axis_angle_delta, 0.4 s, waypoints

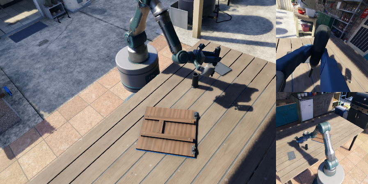R 607 132 962, 50 80 -34, 85 -53 0, 29. Base. Camera 1053 -800 1770, -57 40 -72, 69 71 -15

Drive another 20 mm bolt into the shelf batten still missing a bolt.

position: -3.5 13.7 0.1; rotation: -0.47 0.37 0.80 1.6; gripper: 0.0
